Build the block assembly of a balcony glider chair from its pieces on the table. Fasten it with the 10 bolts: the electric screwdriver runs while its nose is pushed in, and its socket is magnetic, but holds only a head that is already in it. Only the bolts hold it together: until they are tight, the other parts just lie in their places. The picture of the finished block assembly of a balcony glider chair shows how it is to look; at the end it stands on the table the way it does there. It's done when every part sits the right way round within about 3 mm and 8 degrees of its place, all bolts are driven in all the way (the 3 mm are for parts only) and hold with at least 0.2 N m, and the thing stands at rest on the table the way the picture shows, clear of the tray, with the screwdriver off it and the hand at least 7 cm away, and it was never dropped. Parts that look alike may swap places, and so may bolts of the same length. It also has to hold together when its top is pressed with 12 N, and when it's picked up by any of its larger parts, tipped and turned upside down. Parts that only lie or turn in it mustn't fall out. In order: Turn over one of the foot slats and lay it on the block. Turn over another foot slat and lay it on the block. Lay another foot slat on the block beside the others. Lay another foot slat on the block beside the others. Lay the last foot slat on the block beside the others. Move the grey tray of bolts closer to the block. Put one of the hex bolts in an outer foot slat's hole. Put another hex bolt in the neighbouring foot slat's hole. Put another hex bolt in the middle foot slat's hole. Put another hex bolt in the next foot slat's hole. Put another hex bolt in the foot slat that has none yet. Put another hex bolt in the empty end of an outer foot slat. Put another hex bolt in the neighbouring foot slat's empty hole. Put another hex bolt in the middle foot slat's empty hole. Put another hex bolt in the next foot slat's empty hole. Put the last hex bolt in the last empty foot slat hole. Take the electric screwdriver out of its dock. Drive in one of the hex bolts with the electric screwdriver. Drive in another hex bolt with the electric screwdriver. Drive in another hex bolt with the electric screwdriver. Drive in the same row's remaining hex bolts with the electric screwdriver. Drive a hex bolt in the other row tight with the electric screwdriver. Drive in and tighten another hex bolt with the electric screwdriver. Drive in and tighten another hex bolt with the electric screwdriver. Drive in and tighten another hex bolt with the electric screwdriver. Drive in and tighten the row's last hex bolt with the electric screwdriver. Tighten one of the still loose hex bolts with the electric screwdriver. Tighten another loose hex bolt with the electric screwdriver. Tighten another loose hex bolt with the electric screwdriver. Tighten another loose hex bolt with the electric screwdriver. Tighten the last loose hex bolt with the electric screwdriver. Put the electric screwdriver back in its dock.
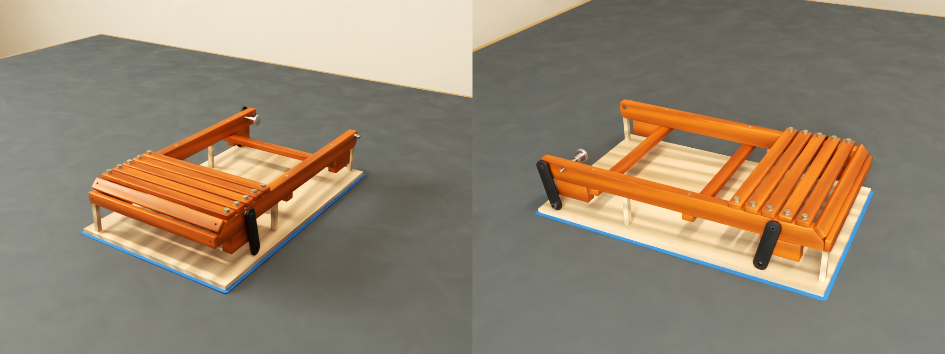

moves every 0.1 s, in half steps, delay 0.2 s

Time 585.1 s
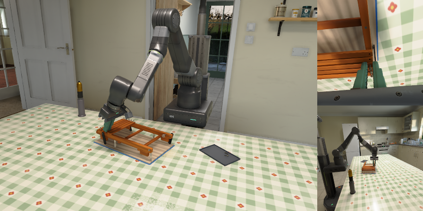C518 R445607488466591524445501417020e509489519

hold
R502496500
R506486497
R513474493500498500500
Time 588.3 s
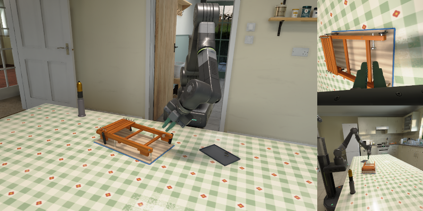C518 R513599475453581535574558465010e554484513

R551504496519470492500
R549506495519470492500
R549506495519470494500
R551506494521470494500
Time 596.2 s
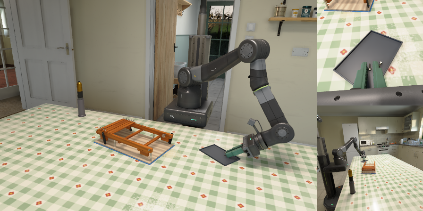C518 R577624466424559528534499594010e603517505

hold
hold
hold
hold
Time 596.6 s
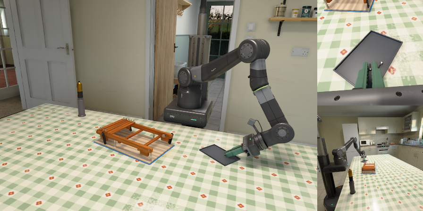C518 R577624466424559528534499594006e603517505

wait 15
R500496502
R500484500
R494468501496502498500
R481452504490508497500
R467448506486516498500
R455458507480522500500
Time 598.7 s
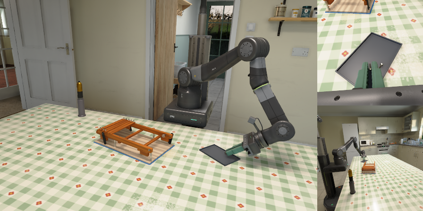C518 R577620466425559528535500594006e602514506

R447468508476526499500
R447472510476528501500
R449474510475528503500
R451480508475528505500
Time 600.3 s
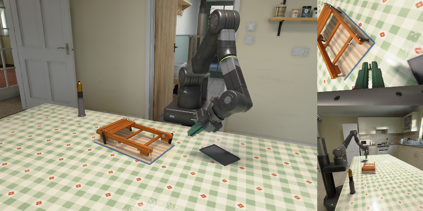C518 R534603472444576534583552520006e567488511

R451490508479530506500
R450492510479530506500
R450492510479530506500
R451490508479530506500
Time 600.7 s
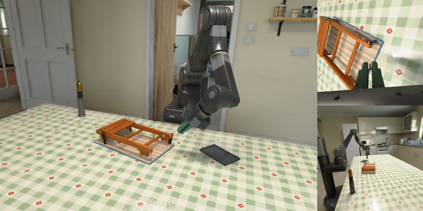C518 R524601474448578534583556497006e561485512

R451490508479530506500
R451492508479530506500
R450492510481530508500
R449492508481532508500
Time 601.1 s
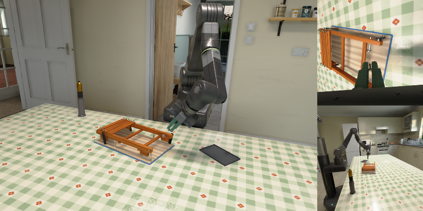C518 R512599476453582533575557466006e552482515

R449490508481532506500
R449492508481530506500
R451492507481530508500
R451492507481532508500
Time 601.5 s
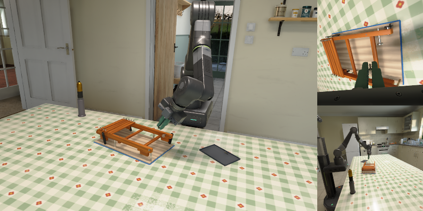C518 R503598477456584533563554445006e546481517

R451492505481532506500
R451492507481532506500
R453492509481530508500
R453494509481530508500
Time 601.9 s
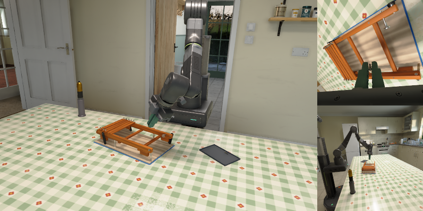C518 R491596478460586530543547423006e538479519

R453494509481532508500
R451494508483532506500
R451494508483532506500
R451494507483532508500
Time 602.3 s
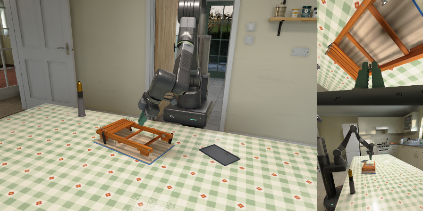C518 R481595480462588528520537409006e532479521

R451494507483532508500
R453496507483532508500
R453500507483532508500
R455502509483532508500
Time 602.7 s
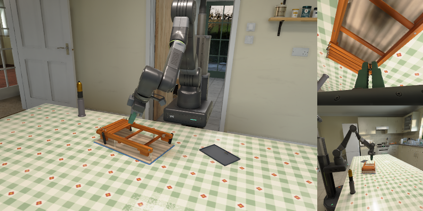C518 R470594482464590526496526403006e526479523

R453504509483532506500
R453506509483532506500
R453508509483532508500
R453510509483532510500
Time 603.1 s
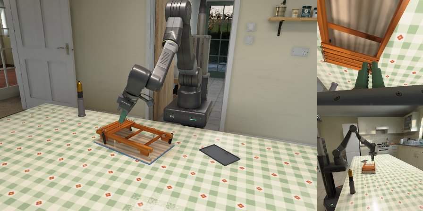C518 R461595483465591524474515405006e521480523

R457516507485530508500
R468530502489522507500
R482538502493512505500
R496532502
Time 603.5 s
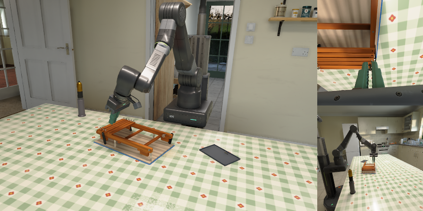C518 R450598485465591521450500414006e514484522

R504520502
R504512502500500500500
R502506502
hold
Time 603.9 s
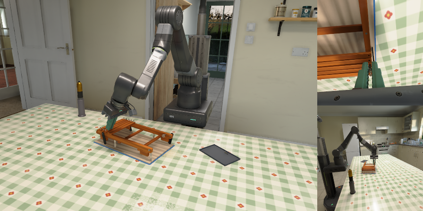C518 R449605485464591520447498415006e512486520

hold
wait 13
R502502502
R502506502
R502508502
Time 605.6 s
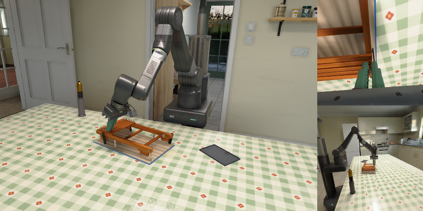C518 R449605485464591521447498415006e512487520

R502504502
hold
R500498502
hold
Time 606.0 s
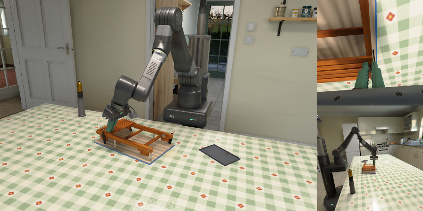C518 R449607485464591521447498415006e512487519

R500500502
hold
R502500500
R502500500
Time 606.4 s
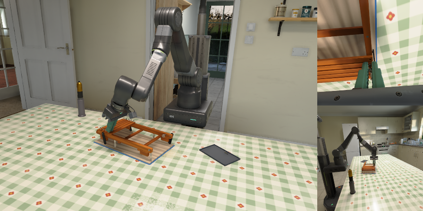C518 R449607485464591521447498415006e512487519

hold
hold
hold
hold
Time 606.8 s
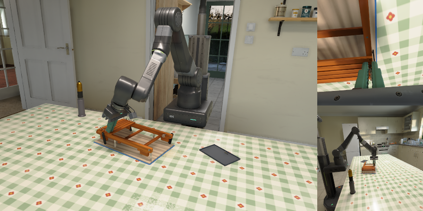C518 R449607485464591521447498415006e512487519

hold
hold
hold
hold
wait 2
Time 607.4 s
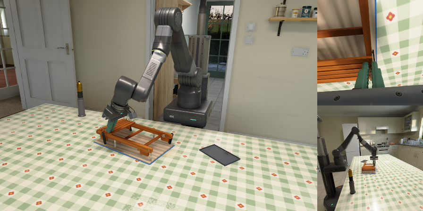C518 R449607485464591521447498415006e512487519

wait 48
R502500502500502500514
R502500502500502500507
hold
hold
hold
hold
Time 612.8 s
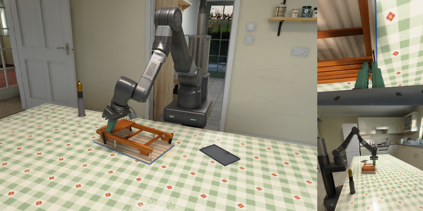C518 R449608485464591521446498416016e512488519

R502496500
R506484497
R517472494498498498500
R533462494499498492500
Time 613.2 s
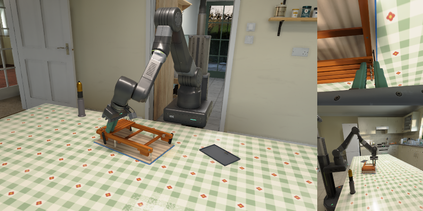C518 R449607485464591521446498416013e512488519

R549460493498500484500
R561464493497500473500
R571474496498498466500
R575484494498496462500
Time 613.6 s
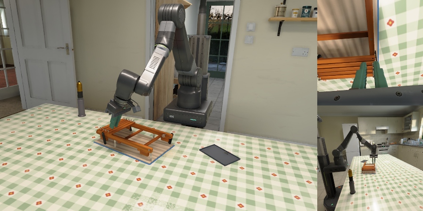C518 R457599483472594519446501416013e517482523

R575490494496496461500
R577494497494498461500
R579498499492500463497
R581502499492500463500
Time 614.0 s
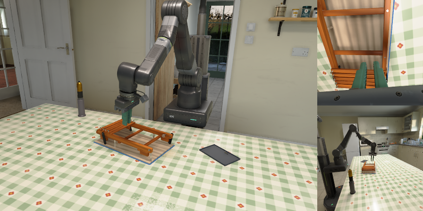C518 R472596482498599516451513414013e519479526

R583504499490500463500
R585506498488502462500
R587506498486504464500
R589506496484506466500
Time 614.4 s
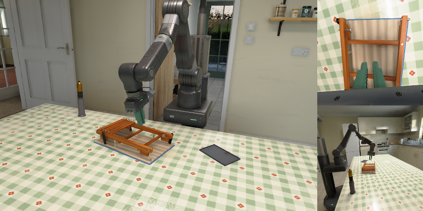C518 R489597481524597509455520413010e520478527

R591508496482508466500
R593508496482510466500
R597508497479510469500
R601510497479514471500
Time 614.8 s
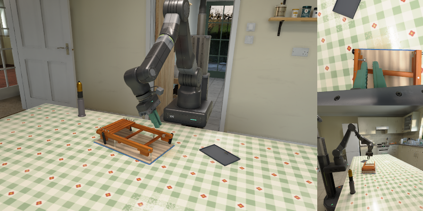C518 R509599479547588496456520412010e521477528

R603514496479516473500
R603514496478518477500
R603514498478520481500
R603514500479522486500
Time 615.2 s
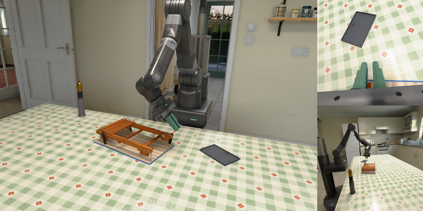C518 R530601478562575478451515414010e523476528

R601516497481524490500
R601520497483526492500
R599522495484526496500
R597530497486524498500
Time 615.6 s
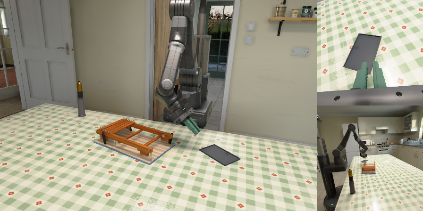C518 R552605476563565457439508422010e529477525

R591538498488524501500
R573548494492520501500
R553552492496512502500
R531544489498506502500
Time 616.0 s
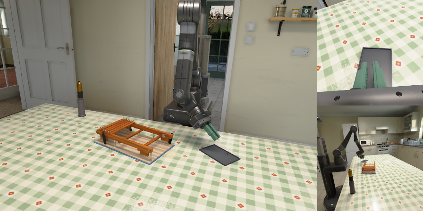C518 R572612475554560441426501433010e536484514

R517532494
R506516499
hold
hold
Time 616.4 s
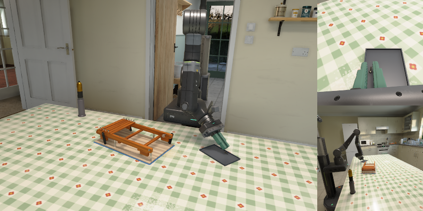C518 R578620472551560438423499436010e539491507

hold
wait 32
R498500504500504500500
R495502509500510500500
R493508511500512500500
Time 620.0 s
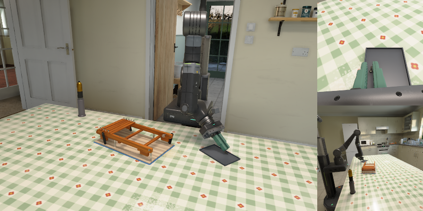C518 R578620472551560438423499436010e539492506

R491512511498512500500
R495512506498510500500
R502506498
R509504491
